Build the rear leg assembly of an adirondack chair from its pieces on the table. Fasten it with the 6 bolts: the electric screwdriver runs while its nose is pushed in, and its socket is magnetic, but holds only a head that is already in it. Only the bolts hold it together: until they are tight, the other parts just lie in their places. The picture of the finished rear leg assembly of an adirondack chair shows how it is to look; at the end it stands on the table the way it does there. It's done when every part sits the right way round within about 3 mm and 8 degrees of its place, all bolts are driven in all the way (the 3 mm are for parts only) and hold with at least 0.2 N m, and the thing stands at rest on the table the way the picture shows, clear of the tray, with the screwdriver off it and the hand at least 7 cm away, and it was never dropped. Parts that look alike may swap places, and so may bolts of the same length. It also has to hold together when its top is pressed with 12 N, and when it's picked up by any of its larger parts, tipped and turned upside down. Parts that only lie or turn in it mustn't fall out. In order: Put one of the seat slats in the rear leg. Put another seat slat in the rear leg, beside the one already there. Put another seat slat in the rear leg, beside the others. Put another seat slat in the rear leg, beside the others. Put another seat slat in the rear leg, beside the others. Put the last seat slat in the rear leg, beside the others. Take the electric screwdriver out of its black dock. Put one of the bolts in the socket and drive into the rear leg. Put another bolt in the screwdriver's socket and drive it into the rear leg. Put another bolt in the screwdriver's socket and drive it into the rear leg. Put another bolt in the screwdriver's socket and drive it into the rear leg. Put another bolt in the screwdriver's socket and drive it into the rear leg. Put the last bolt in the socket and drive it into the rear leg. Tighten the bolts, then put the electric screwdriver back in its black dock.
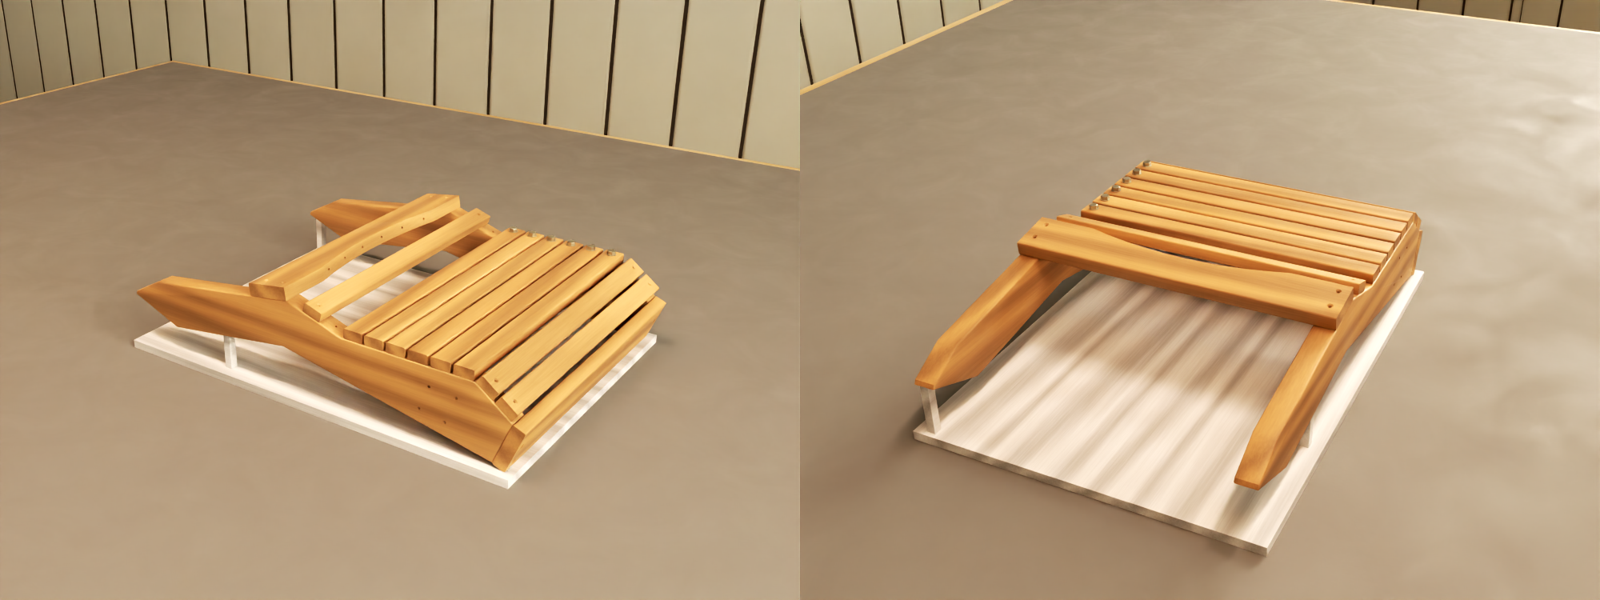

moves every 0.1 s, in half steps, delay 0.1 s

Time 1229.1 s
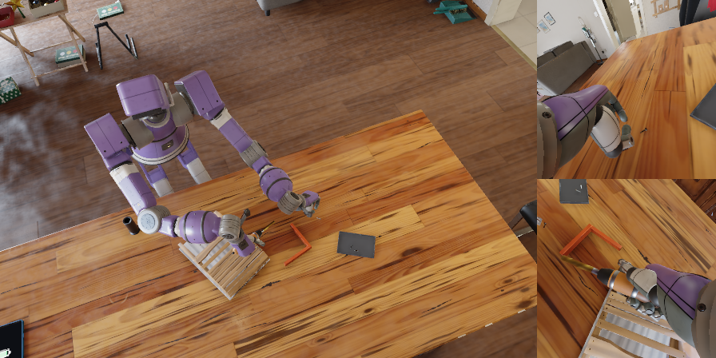C557 R448881416475583550555555437000t566596578i521532575m505528562r489527553e373836420 L519897455518598489449500414001t517465606i519441608m506456574r490460566e458858502

R499498501500502500500 L499548499
L499528499
R500498500500500500500
hold
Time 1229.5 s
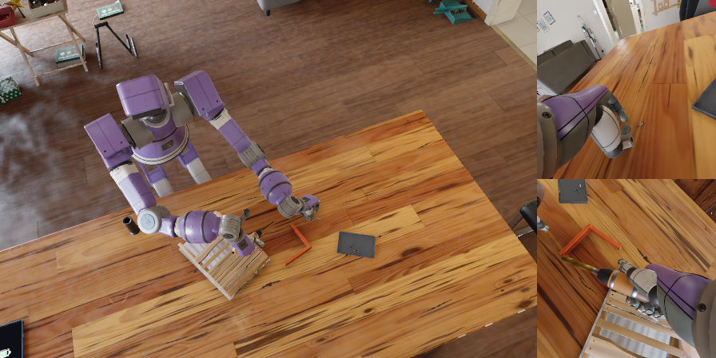C557 R448881416475582551554555437000t566596578i521532575m505528562r489527553e372836420 L519904455518598489449500414001t517465606i519441608m506456574r490460566e457858502

hold
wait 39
L501500499
L512504495500504500500
L520506490500506500500
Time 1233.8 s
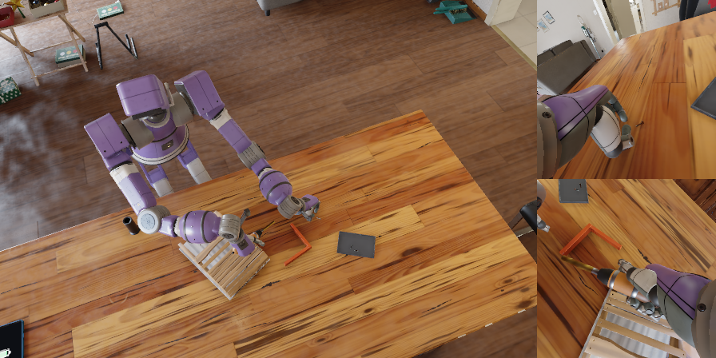C557 R448881416474582551554556437000t566596578i521532575m505528562r489527553e373836420 L519904455518598489448500414001t517465606i519441608m506456574r490460566e457858502

L523510490501506499500
L519512491500506497500
L510514496
L504514499
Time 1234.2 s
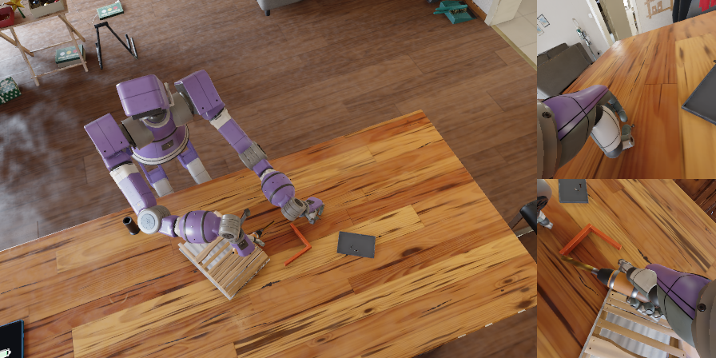C557 R448881416474582551554556437000t566596578i521532575m505528562r489527553e373836420 L523906453518598489445501417001t517465606i519441608m506456574r490460566e458856499

hold
hold
hold
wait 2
L500502500
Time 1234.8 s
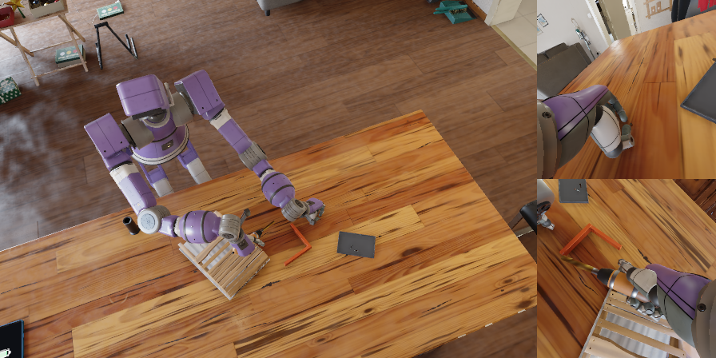C557 R448881416474582551554556437000t566596578i521532575m505528562r489527553e373836420 L524908453518598489445501417001t517465606i519441608m506456574r490460566e458856499

L500506500500500503500
L500508500
L501506501
L501506501
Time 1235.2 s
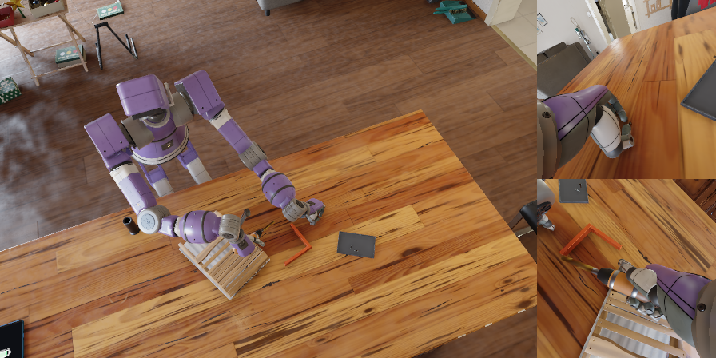C557 R448881416474582551554556437000t566596578i521532575m505528562r489527553e373836420 L524909453517598489444500417001t517465606i519441608m506456574r490460566e458855499

L500506500
L500506500
R500500500
Lt500500501
hold
Lt500497501i500503501
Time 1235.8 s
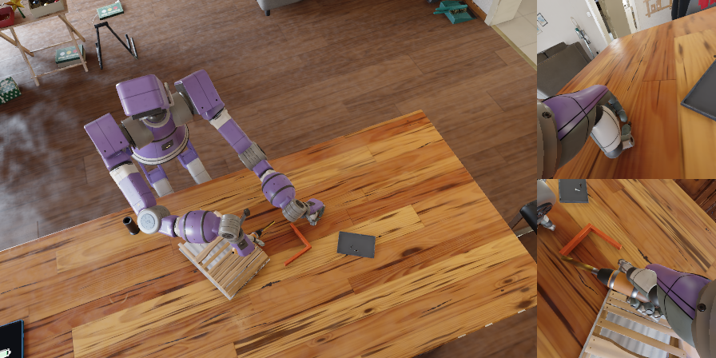C557 R447881416475582551555556437000t566596578i521532575m505528562r489527553e372836420 L524909453517598488445500417001t517465606i519441608m506456574r490460566e458855498

Lt500496500i500505500
hold
Li500505500
L497504500i501505500
Lt500498500
